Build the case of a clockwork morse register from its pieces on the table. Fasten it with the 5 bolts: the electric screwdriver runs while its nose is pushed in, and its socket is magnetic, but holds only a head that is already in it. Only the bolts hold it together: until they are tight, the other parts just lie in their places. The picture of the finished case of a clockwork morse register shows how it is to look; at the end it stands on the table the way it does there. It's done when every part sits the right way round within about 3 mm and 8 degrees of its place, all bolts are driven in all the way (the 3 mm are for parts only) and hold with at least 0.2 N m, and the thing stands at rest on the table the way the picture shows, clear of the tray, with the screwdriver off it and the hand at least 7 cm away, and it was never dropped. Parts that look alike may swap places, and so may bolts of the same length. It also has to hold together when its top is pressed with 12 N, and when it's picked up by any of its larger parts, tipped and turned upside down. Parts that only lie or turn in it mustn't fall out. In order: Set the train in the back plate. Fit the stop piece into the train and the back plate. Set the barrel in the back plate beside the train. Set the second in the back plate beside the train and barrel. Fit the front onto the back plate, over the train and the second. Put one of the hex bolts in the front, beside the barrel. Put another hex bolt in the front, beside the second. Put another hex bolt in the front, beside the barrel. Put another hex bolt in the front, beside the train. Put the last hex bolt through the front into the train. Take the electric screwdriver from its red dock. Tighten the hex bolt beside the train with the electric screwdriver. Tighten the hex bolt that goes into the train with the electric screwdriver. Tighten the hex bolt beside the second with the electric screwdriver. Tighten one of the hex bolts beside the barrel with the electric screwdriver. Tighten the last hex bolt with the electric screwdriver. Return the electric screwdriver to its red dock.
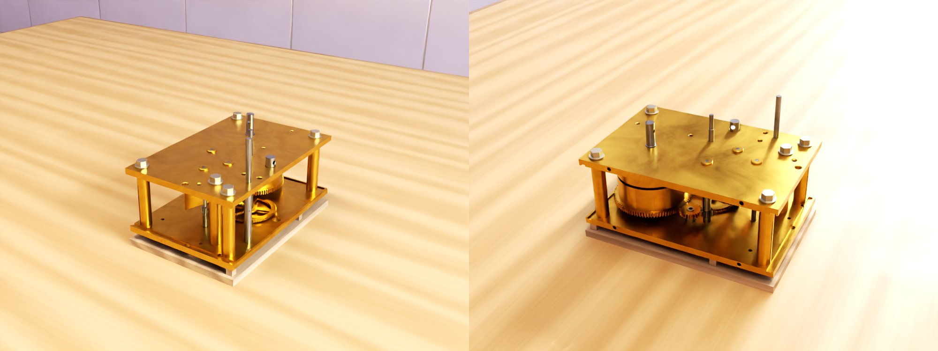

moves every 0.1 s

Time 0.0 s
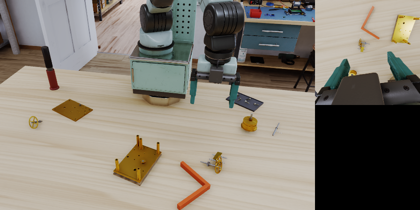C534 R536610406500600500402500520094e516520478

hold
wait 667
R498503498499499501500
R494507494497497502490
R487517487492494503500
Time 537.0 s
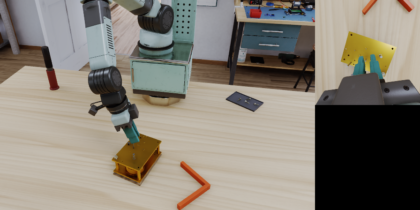C534 R484654420530595502502501400016e459537471

R543507525498499510500
R542506526499499510500
R543506526499499511500
R542506526499499511500
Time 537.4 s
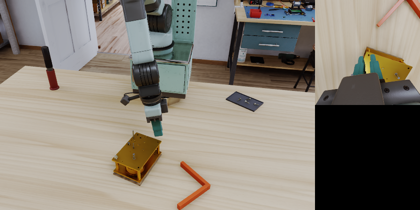C534 R503657431514599499503499400016e482528469

R542507526499499511500
R542507526499499510500
R544507528499499510500
R542506528499499511500
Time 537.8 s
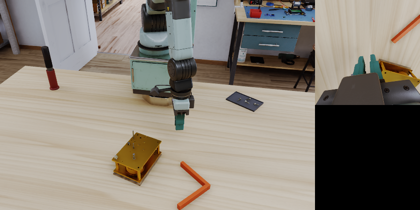C534 R521661443498600498504498400016e513525471

R542506529499498511500
R541506532499498511500
R541506533499499511505
R540507533499499510500e560513540
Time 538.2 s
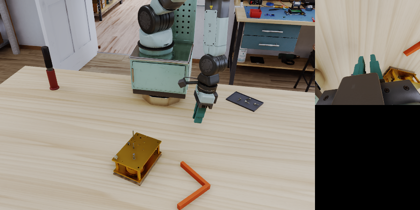C534 R539663456482598496507497400016e544528485

R539507533500499510500
R539506533500499511497
R540506534499498511500
R537505534499498510500
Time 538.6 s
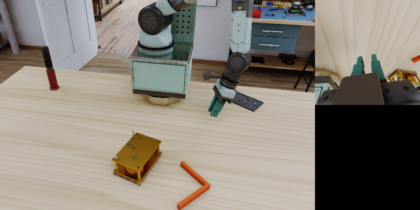C534 R556666471466594494509497400018e564535503

R537505534500499510500
R538505534500499511500
R538505533499499511500
R538506533499499510500
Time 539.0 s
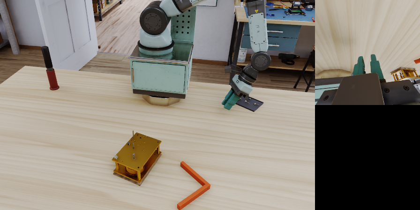C534 R573668486451587492511497401018e576544518

R537506534500499510500e520529527
R536506535500499511500
R534506534500499511500
R534506534500500511500
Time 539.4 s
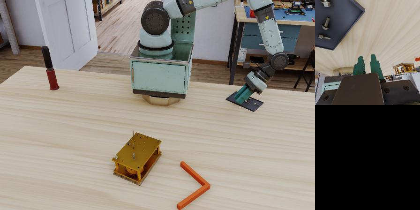C534 R589670501438578491513499401018e584558529

R534506535499500511500
R533506535499499510500
R530507533500499510500
R523511528500500508500
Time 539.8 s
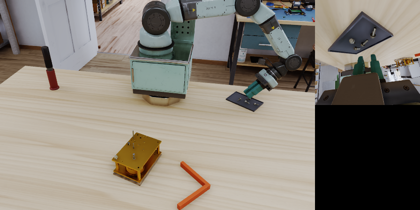C534 R604673516426566489514500401018e589578535

R515513519500500505500
R508512509
R502510502
R500505500
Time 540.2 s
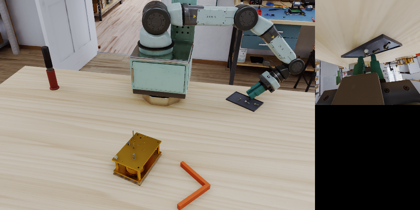C534 R608678522423563489514500401018e590590537

hold
hold
hold
hold
R500500500500500501500
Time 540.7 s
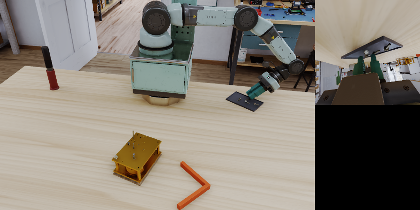C534 R608678522423563489514500401018e590590537

hold
hold
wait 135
R500501500
R501502499
